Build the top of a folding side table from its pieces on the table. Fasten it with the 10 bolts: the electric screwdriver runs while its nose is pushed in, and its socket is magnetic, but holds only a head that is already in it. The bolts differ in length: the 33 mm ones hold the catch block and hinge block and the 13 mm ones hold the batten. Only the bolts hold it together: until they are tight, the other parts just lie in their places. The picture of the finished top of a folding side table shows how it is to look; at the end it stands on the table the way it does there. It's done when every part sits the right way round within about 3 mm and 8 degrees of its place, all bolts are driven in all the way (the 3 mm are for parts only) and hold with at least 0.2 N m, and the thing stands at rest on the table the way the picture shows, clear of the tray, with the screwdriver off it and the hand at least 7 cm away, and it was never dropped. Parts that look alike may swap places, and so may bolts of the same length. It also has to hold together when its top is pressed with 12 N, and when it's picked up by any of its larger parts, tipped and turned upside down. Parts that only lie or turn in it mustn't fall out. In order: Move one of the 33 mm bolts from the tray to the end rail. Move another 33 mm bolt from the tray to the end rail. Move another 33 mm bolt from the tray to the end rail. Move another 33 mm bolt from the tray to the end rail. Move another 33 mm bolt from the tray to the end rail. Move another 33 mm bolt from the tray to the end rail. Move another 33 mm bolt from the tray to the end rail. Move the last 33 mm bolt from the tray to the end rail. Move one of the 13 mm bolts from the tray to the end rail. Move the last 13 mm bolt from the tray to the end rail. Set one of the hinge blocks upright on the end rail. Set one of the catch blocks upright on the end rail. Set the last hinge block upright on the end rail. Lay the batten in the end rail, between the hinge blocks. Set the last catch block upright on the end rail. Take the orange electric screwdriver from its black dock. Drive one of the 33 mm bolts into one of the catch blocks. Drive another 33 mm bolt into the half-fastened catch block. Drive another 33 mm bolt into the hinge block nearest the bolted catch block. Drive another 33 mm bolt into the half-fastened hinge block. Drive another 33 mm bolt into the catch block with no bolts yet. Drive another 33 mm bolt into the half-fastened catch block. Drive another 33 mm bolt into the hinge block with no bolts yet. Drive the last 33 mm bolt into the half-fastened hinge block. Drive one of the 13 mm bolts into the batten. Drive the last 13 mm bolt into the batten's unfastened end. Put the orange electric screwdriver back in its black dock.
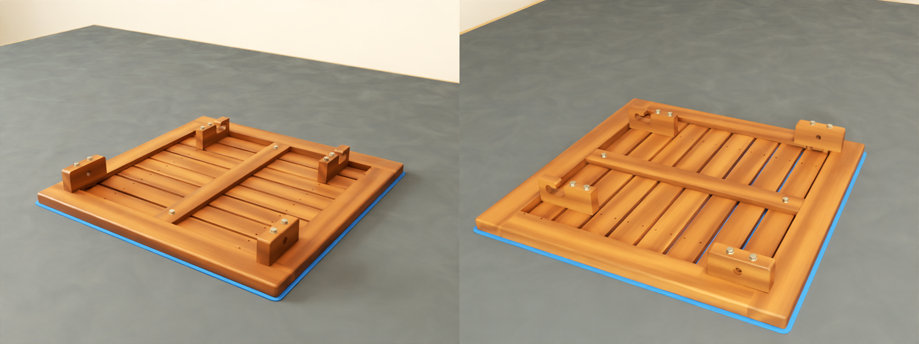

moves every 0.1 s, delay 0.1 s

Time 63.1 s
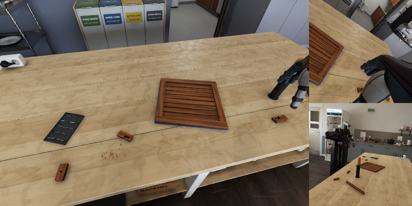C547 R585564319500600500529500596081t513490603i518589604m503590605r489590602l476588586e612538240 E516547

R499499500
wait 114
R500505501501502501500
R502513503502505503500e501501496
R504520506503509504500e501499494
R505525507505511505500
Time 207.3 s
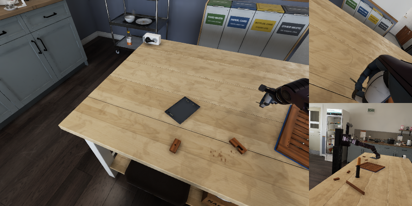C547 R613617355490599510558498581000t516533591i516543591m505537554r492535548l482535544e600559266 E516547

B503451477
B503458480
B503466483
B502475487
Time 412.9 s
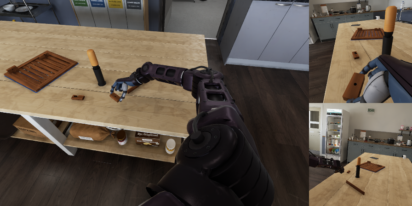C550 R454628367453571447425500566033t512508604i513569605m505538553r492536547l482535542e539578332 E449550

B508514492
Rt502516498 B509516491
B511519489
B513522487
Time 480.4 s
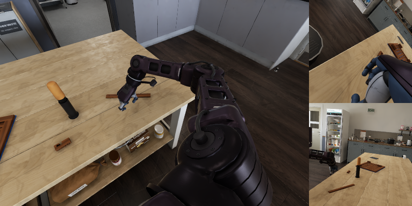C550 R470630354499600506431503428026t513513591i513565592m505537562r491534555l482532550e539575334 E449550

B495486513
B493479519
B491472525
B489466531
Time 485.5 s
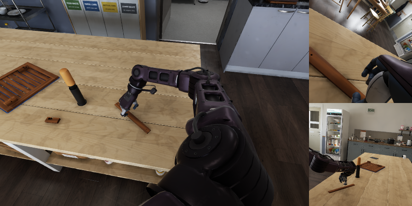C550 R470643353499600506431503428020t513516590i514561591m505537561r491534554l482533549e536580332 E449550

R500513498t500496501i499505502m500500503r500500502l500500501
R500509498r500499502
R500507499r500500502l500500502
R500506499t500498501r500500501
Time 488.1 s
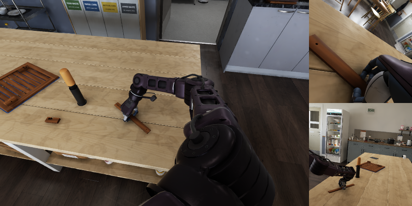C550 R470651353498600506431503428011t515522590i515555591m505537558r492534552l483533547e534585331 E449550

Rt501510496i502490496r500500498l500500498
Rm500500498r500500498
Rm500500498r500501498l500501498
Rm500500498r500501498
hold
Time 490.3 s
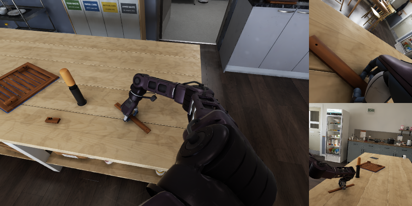C550 R471651353499600506431503428011t514522591i515555591m505538553r492536547l482535543e534590328 E449550

R500489499e504489506
R500484499
R500476499e507485506
R500468499e508479508
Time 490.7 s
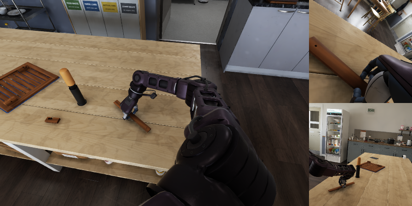C550 R471645353499600506431504428011t514522591i515555591m505538553r492536547l482535543e537583331 E449550

R500460499
R500454499e508473508
R499452500e507469509
R499452500e505470508
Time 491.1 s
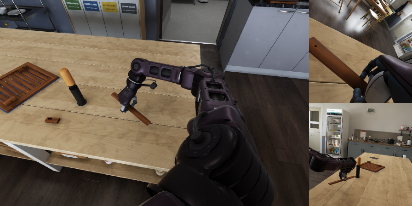C550 R471630353499600506431504428011t514522591i515555591m505538553r492536547l482535543e540576333 E449550

R500452499e505473506
R500451499e504472504
R500451499e502473504
R499453499e500475503
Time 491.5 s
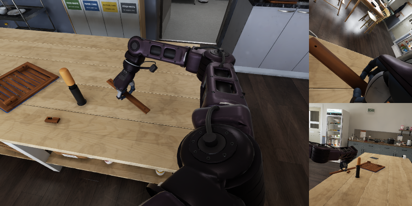C550 R471609353499600507431504428011t514522591i515555591m505538553r492536547l482535543e542563336 E449550

R500458499e500477502
R500465498e500476501
R500473498e500479501
R500481499e500483500
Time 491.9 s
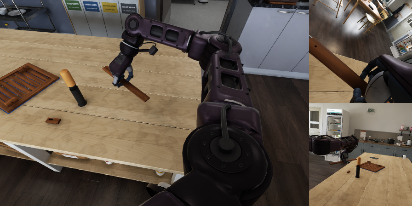C550 R470594353499600506431504428011t514522591i515555591m505538553r492536547l482535543e542555337 E449550

R500491499
hold
R499500499
hold
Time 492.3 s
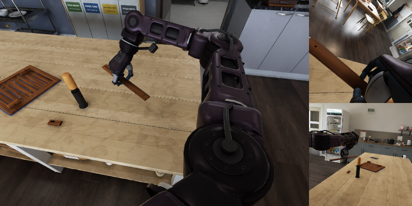C550 R471593353499600506431504428011t514522591i515555591m505538553r492536547l482535543e542554337 E449550

hold
hold
R500499499
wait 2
B501501499
B503503498
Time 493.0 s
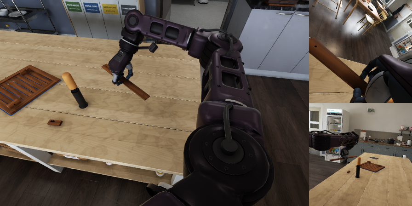C550 R470592353499600506431503428011t514522591i515555591m505538553r492536547l482535543e542554337 E449550

B505507496
B509512494
B512516491
B515519489
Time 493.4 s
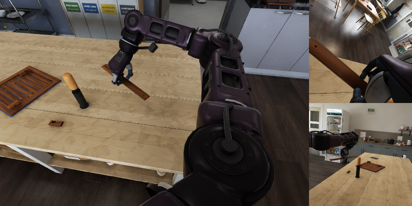C550 R470592353498600506431503428011t514522591i515555591m505538553r492536547l482535543e542554337 E449550

B518522487
B520526485
B523530482
B526533480
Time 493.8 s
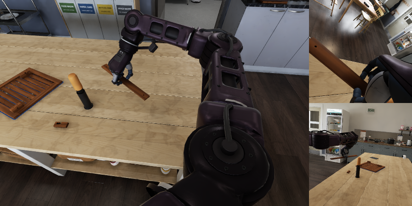C550 R470592353499600506431503428011t514522591i515555591m505538553r492536547l482535543e543554337 E449550

B529536479
B531539477
B534542475
B536545474
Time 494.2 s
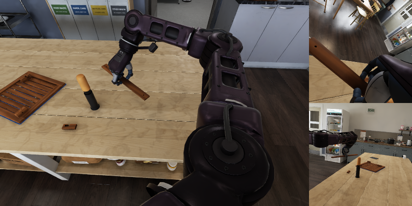C550 R470592353499600506431503428011t514522591i515555591m505538553r492536547l482535543e544554338 E449550

B537547473
B540549471
B541551470
B543553469
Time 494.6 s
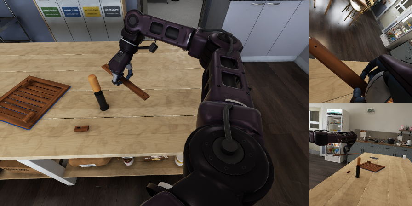C550 R470592353499600506431504428011t514522591i515555591m505538553r492536547l482535543e544554338 E449550

B544555467
B545555467
B546557466
B547558466
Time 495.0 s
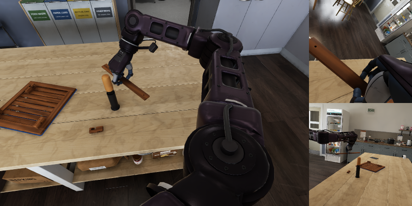C550 R470592353499600506431504428011t514522591i515555591m505538553r492536547l482535543e544554338 E449550

B548558466
B548558466
B547558465
Rt501510496 B547558465
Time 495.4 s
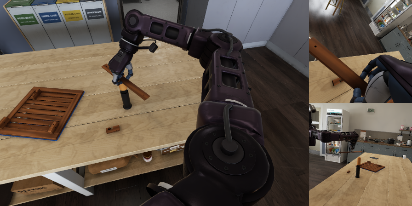C550 R471592353499600506431504428011t514522591i515555591m505538553r492536547l482535543e545554338 E449550

B546557466
B546557467
B546556467
B545555467
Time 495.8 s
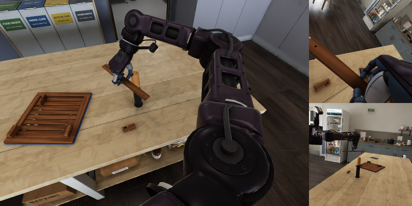C550 R471592353499600506431503428011t514522591i515555591m505538553r492536547l482535543e544554338 E449550

B543553468
B541551470
B540550471
B539548471
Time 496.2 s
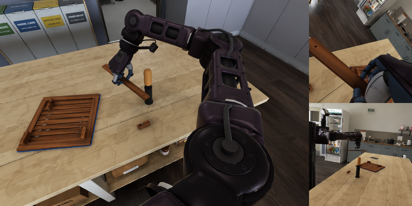C550 R471592353499600506431503428011t514522591i515555591m505538553r492536547l482535543e544554338 E449550

B537546473
B534543475
B532540476
B530537478
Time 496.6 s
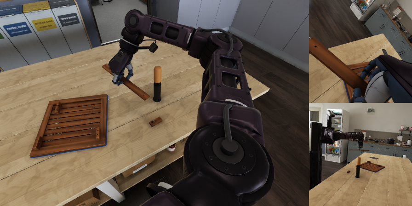C550 R471592353499600506431504428011t514522591i515555591m505538553r492536547l482535543e544554338 E449550

B527534480
B524531482
B522528484
B519524486
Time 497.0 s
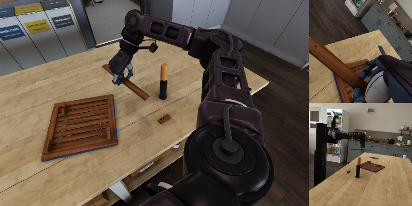C550 R471592353499600506431504428011t514522591i515555591m505538553r492536547l482535543e543554337 E449550

B516521488
B513517490
B510513492
B507509495
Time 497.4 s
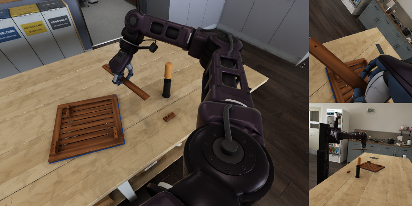C550 R471592353499600506431504428011t514522591i515555591m505538553r492536547l482535543e543554337 E449550

B504505497
hold
hold
hold
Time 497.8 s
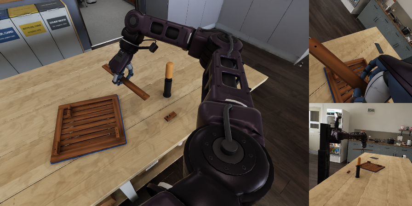C550 R471592353499600506431503428011t514522591i515555591m505538553r492536547l482535543e542554337 E449550

hold
hold
hold
hold
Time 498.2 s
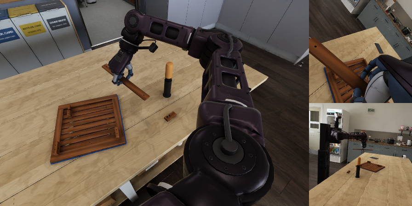C550 R471592353499600506431504428011t514522591i515555591m505538553r492536547l482535543e542554337 E449550

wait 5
R496499498500501500500
R490499497500503500500e494497502
R481506497499505499500
R473517496499507499500
R468526496499509499500
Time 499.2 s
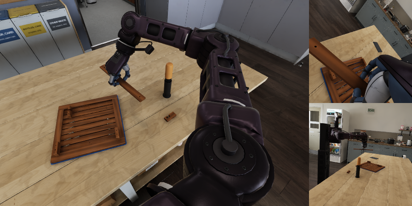C550 R466594352499600505428503431011t514522591i515555591m505538553r492536547l482535543e539554338 E449550

R466529495499510500500e478508504
R464530495499511500500
R464529495499511500500
R463531495499511499500
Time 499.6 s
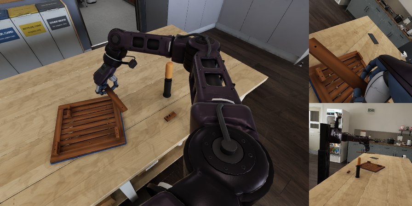C550 R452605351501600503419503441011t514522591i515555591m505538553r492536547l482535543e529557339 E449550

R463531495499511499500
R464531494499511500500
R464531494500511500500
R465530495500510500500
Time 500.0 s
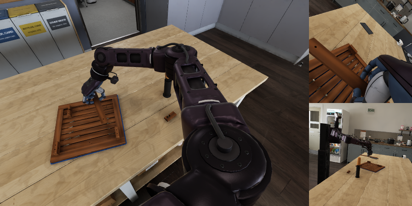C550 R437619349503600500411503455011t514522591i515555591m505538553r492536547l482535543e516564339 E449550

R467530495499510499500
R472529496499508500500
R479527497500506500500
R487525498501504500500
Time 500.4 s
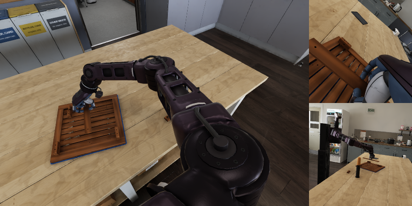C550 R423632347504600498406503467011t514522591i515555591m505538553r492536547l482535543e502571335 E449550

R492526498501503500500
R496524499
R498520499
R500513498
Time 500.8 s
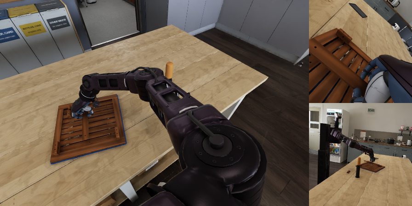C550 R419643347504600498404504472011t514522591i515555591m505538553r492536547l482535543e496577331 E449550

hold
R500500499
hold
hold
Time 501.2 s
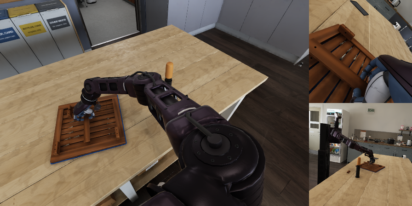C550 R419646347504600498404504472011t514522591i515555591m505538553r492536547l482535543e494579330 E449550

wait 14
R501502498
R501506498
R501509498499501500500
R500510498
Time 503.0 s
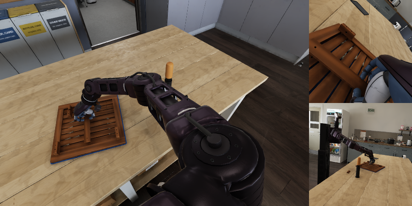C550 R419648347504600498404504472011t514522591i515555591m505538553r492536547l482535543e494580330 E449550

R501509498500500500500
R501508498
R500506499
R500504499
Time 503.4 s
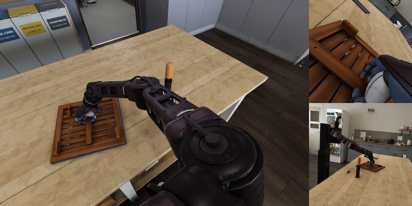C550 R419652347504600497404503472011t514522591i515555591m505538553r492536547l482535543e493583328 E449550

R500503499
R501502499
R501502499
R500502499
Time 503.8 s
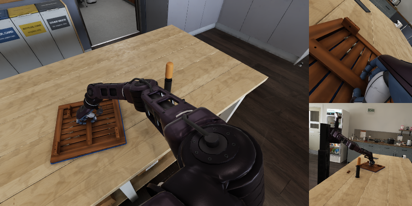C550 R419654347504600497404503472011t514522591i515555591m505538553r492536547l482535543e492584327 E449550

hold
R500500499
hold
hold
hold
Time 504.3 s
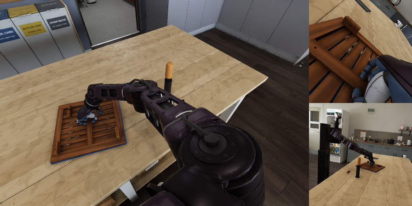C550 R419655347504600498404503472011t514522591i515555591m505538553r492536547l482535543e492584327 E449550

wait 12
Rt501509496i501491496
Rt500504498i500496498
Rt500499500i500501500
Rt500497500i500503500
Rt500496501
Rt500498500
